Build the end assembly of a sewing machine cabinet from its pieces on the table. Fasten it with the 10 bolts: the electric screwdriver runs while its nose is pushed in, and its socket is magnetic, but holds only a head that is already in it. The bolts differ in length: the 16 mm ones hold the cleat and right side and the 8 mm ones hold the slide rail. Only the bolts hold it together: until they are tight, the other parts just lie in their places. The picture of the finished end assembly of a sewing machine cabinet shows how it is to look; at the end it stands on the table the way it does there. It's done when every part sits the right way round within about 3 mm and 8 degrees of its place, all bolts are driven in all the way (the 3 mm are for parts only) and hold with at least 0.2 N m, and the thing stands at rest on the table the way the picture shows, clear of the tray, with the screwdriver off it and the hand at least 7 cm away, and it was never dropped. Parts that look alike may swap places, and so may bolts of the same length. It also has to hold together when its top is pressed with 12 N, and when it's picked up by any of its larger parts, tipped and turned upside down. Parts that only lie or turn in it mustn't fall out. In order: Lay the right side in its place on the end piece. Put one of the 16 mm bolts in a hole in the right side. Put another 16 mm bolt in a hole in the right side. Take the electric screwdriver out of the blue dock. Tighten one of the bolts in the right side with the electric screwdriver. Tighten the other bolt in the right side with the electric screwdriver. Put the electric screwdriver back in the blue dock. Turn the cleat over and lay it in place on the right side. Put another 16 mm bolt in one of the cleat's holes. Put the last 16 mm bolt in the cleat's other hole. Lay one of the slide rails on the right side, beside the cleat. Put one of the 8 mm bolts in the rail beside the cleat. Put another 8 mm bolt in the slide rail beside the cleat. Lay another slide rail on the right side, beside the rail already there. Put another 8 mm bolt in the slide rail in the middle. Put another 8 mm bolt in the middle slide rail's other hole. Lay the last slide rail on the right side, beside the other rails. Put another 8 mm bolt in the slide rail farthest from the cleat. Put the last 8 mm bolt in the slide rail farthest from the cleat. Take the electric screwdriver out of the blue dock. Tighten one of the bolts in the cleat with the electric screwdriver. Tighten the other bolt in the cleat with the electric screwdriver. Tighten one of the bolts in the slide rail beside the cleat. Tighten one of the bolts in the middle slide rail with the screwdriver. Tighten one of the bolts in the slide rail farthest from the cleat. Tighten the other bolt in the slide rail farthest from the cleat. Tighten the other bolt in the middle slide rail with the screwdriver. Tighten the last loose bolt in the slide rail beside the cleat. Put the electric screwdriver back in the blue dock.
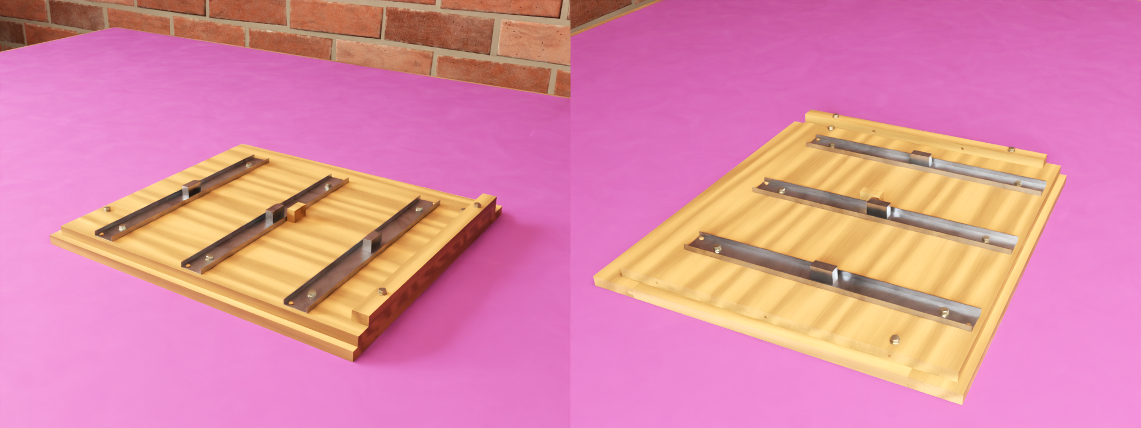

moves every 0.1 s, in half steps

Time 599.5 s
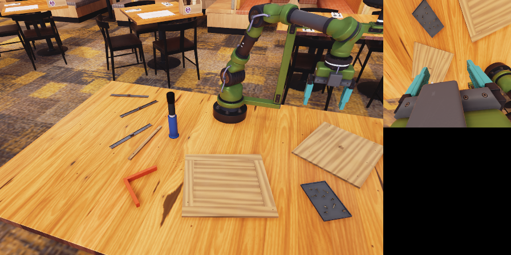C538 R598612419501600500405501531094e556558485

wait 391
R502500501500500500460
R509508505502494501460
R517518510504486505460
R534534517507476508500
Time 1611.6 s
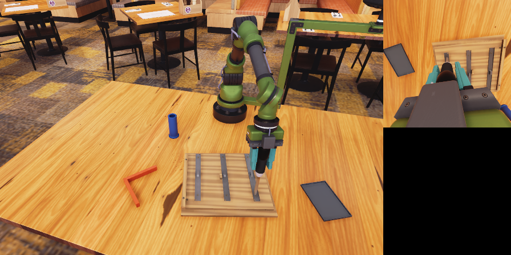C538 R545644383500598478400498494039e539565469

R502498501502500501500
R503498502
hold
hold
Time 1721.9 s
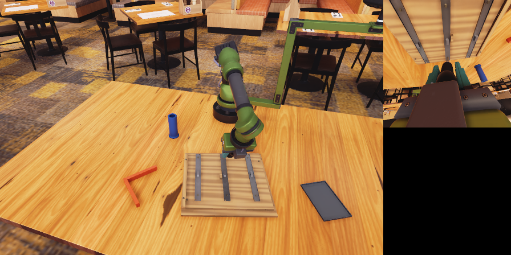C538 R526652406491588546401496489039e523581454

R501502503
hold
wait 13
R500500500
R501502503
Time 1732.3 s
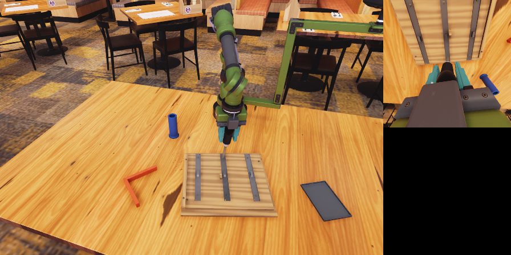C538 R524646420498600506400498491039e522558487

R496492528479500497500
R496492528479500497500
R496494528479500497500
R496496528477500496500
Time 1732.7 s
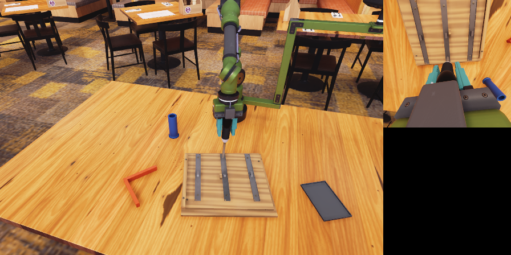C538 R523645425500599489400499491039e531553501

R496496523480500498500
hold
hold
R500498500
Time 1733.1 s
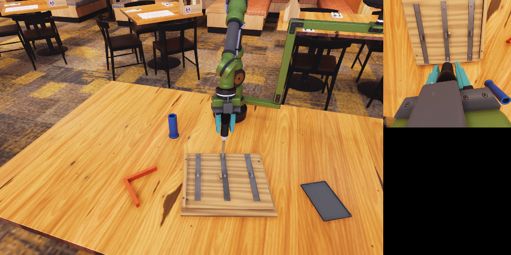C538 R522644428501598481400500491039e537551506

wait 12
R500500500
R500502500
hold
R500504500
hold
R500506500
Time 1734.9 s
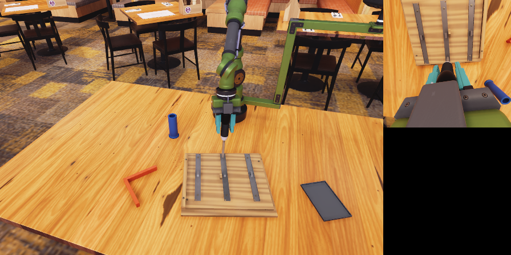C538 R522645428501598481400499491039e537551506

R500508500
R499510502
R499510502
R499512502
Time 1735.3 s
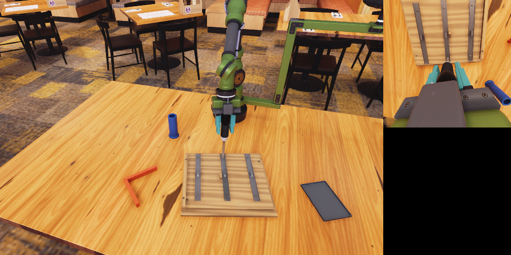C538 R522645428502598481400500491039e537551506

hold
hold
hold
hold
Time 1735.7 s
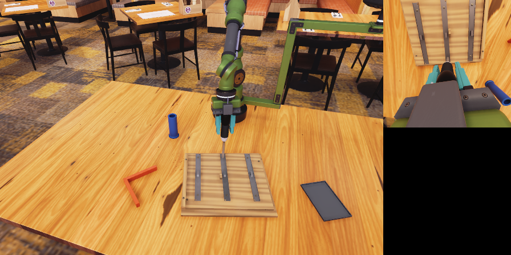C538 R522646428502598481400500491039e536551506

hold
hold
R499508502
hold
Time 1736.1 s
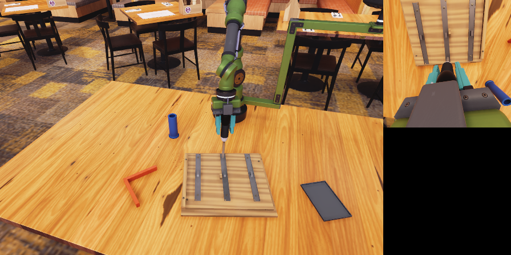C538 R522646428502598481400500491039e536551506

hold
R500508500
hold
hold
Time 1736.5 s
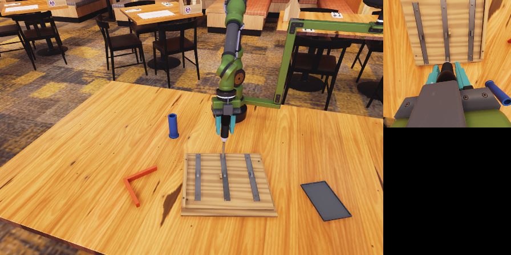C538 R522646428501598481400500491039e536552505

R499508502
hold
R499508502
hold
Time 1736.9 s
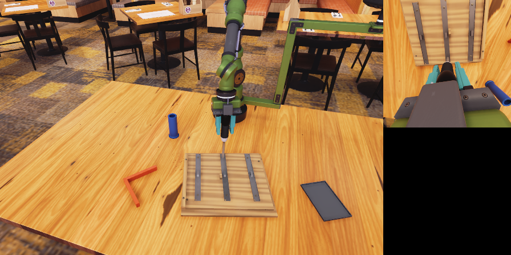C538 R522646428501598481400500491039e536551505

hold
R499508502
hold
hold
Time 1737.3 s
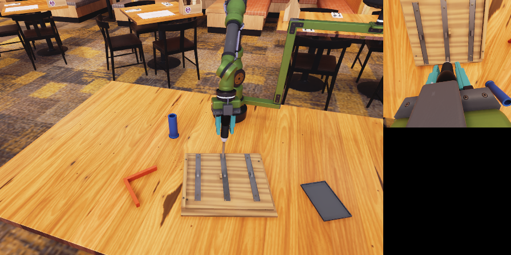C538 R522646428501598481400500491039e536551505

R499508502
hold
hold
hold
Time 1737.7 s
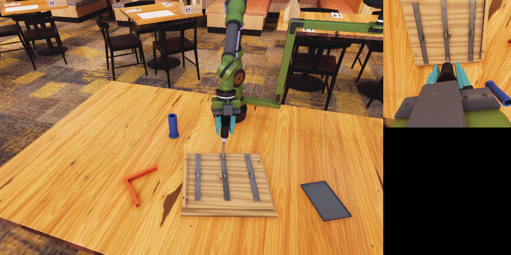C538 R522646428501598481400500491039e536551505

hold
R499508502
R499508502
hold
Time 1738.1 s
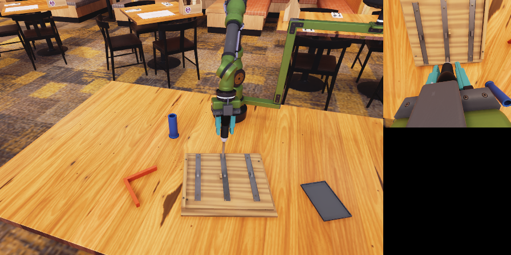C538 R522646428501598480400499491039e536551505

hold
hold
hold
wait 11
R499504502
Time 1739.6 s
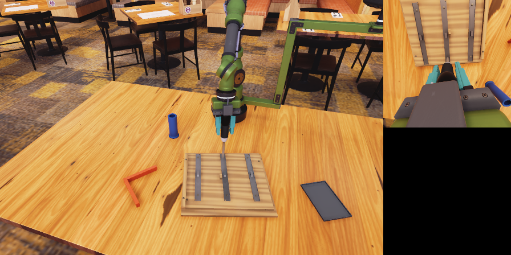C538 R522646428501598480400499491039e536552505

R499500502
R499498502500496500500
R499498502500492500500
R499496502500492500500
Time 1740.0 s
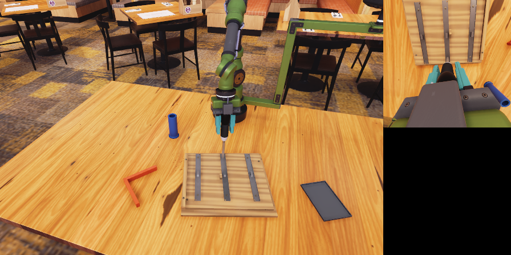C538 R522645428502598480401500488039e537551506

R500492500
R500490500
hold
hold
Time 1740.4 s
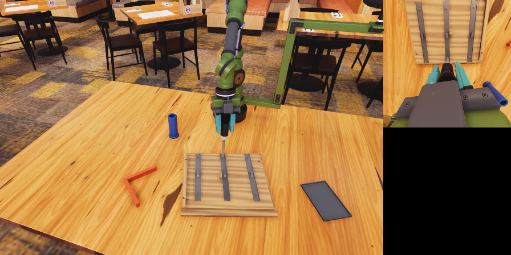C538 R522644428502598480401500487039e537551506

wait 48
R500496500
R499492502
R493484500
R481480501500502500500
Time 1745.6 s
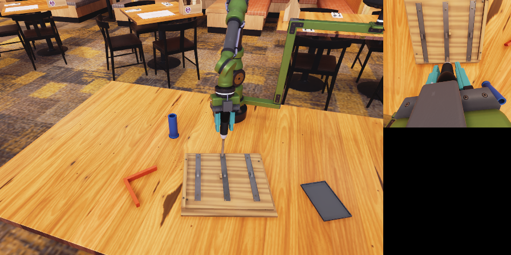C538 R521642428502598480401499487039e538551507

R463478500500504500500
R445480499500506500500
R428488500500508500500
R419494500500508500500
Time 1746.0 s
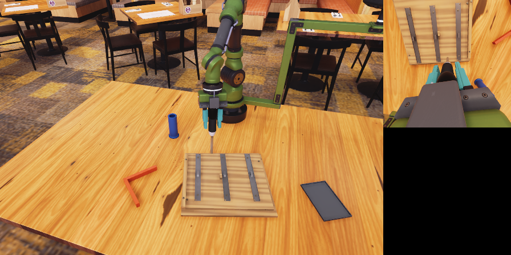C538 R509639429501598480400500491039e536551506

R427500499500508500500
R444504500
R465506501500504500500
R482504499
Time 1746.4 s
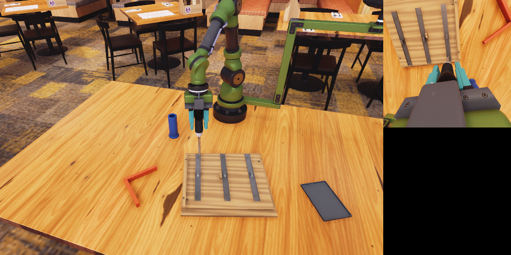C538 R498640428501598480400500495039e530552503

hold
hold
hold
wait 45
R498500499
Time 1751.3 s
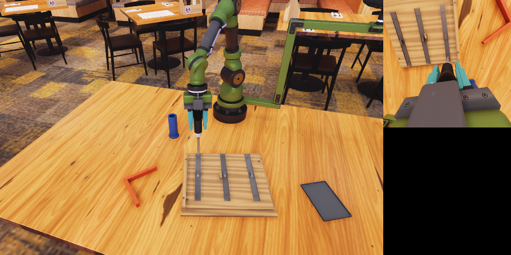C538 R498640428501598480400500495039e529552503

R498500496
R498498492501500503500
hold
R499500497500500500500
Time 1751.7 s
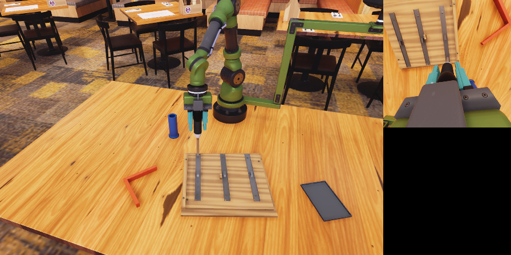C538 R498640427500598481400499495039e528553502

R500500500
hold
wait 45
R499498497503500499500
R499498490507500500500
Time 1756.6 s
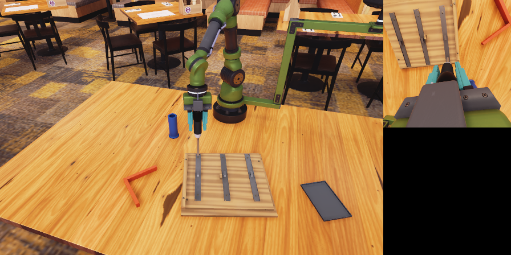C538 R497641427500598481400499495039e528553502

R499498481514500499500
R502500473521500500500
R499504469523500500500e447524451
R499504474521500500500
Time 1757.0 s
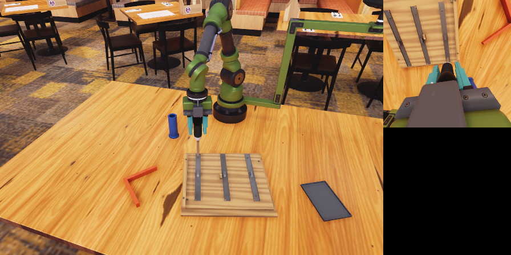C538 R497641422501600495400500495039e519556494

R498504483513500501500
hold
hold
hold
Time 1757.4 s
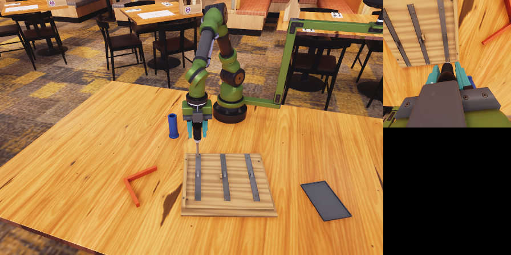C538 R497642420500600501400500495039e516558490

R500498500501500498500
hold
hold
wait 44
R501504503
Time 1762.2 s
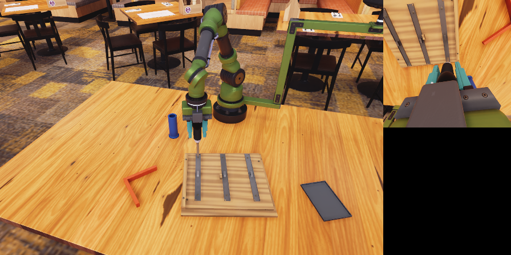C538 R497642420501600502400501495039e515558490

R500508504
R499510506
R500508504
R501506503
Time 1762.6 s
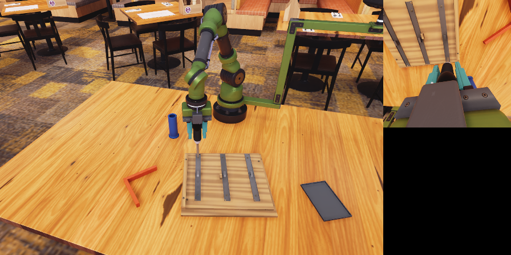C538 R497644421501600501400501495039e515558490

hold
R500500500
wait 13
R500500500
hold
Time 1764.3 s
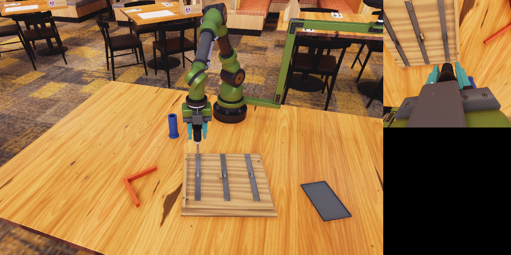C538 R497644421501600501400501495039e515559490

R500502500
hold
hold
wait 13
R499500502
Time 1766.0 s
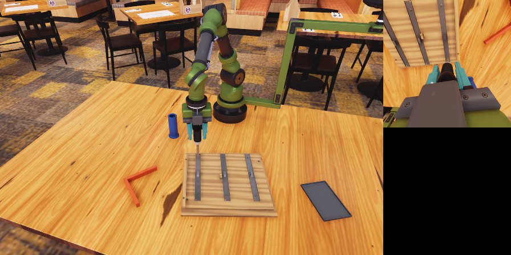C538 R497645421501600502400501495039e515559490

hold
hold
hold
hold
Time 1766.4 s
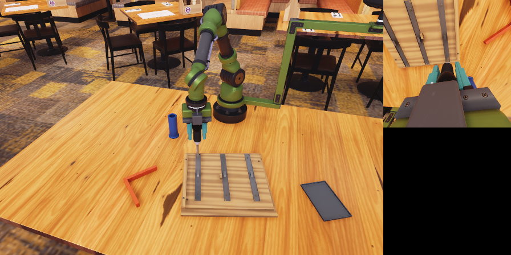C538 R497645421501600501400501495039e515559490

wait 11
R500500500
R502502501
hold
hold
hold
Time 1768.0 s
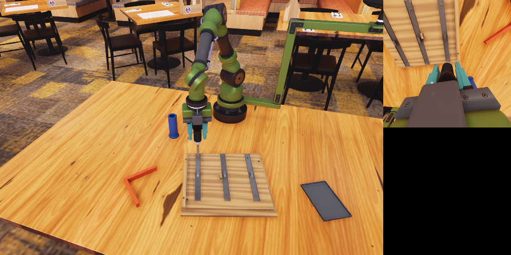C538 R497645421501600502400501495039e515559490

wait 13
R500504500
R499504502
R499506502
R499506502
R499506502
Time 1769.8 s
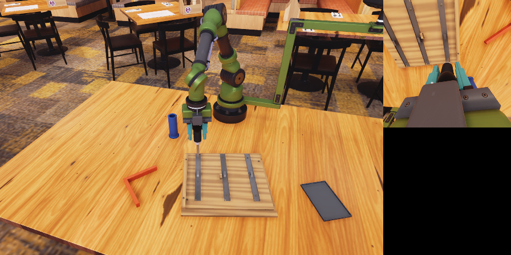C538 R497645421501600502400501495039e515559490

R499506502
hold
hold
R500502500
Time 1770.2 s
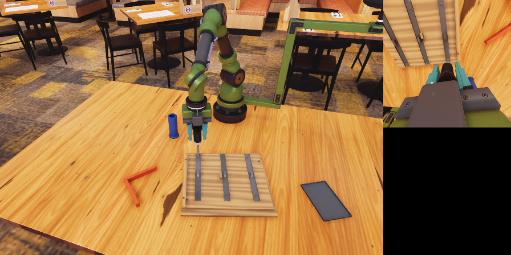C538 R497646421502600502400502495039e515559490

R500500500
R501500498
hold
R500500500
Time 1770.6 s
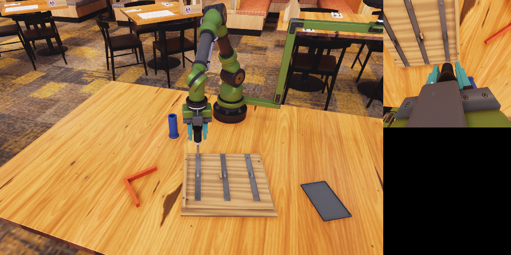C538 R497646421501600502400501495039e515559490

hold
hold
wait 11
R501500503497500501500
R499498509493500500500
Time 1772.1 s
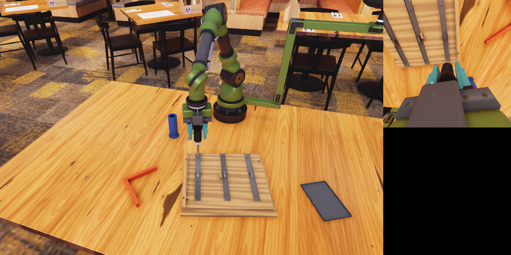C538 R497645422501600500400501495039e515558490

R501496514486500501500
R501496519484500500500
R501498519484500500500
R501498522484500500500
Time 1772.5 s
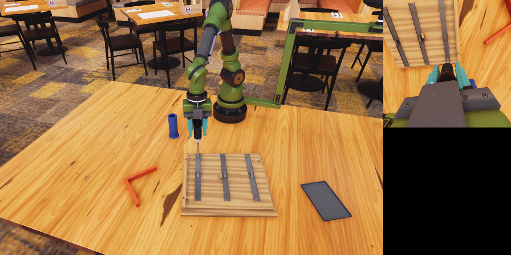C538 R497645426501599488400500495039e521555497

R501498522484500500500
R501500519488500500500
R501500510495500501500
hold
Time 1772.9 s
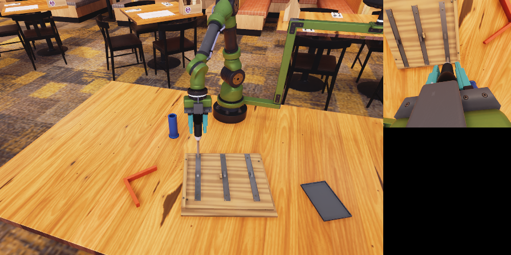C538 R498645429500598480400499495039e527553503

hold
hold
hold
R499500502
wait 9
R499498502
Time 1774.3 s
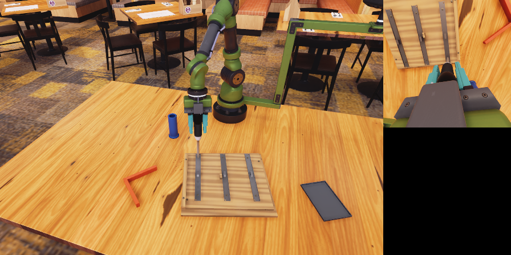C538 R498645429500598480400499495039e527553503

R499500502
hold
R499502502
R499504502
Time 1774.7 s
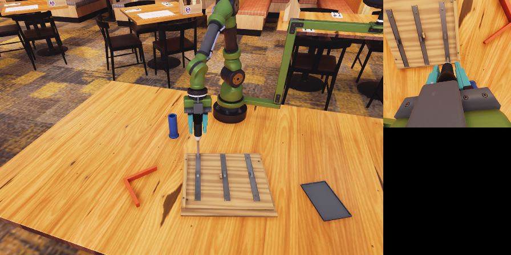C538 R498645429500598480400499495039e527553503

R499506502
R499508502
R499510502
R499510502
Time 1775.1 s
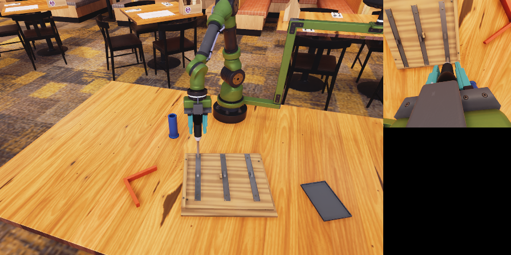C538 R498645429501598480400500495039e527553502

R499510502
hold
hold
hold
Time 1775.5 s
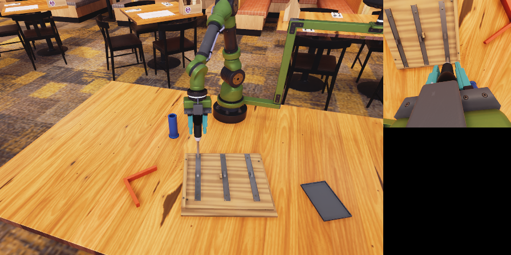C538 R498646429501598480400500495039e526553502

R499508502
hold
hold
R499508502
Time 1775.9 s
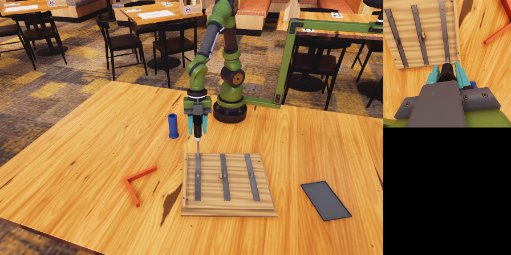C538 R498646429501598480400500495039e526553502

hold
hold
R499508502
hold
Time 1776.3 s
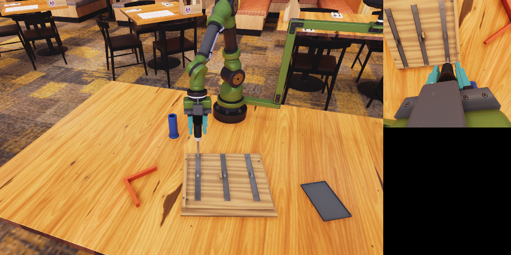C538 R498646429501598480400500495039e526553502

R499508502
hold
R499508502
hold
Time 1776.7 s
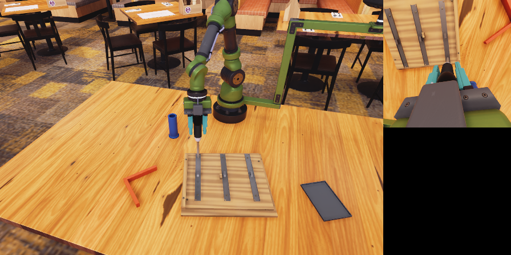C538 R498646429501598480400500495039e526553502

R499508502
hold
R499508502
hold
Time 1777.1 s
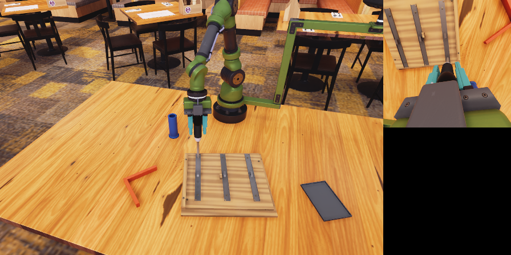C538 R498646429501598480400500495039e526553502

R499508502
hold
hold
R499508502
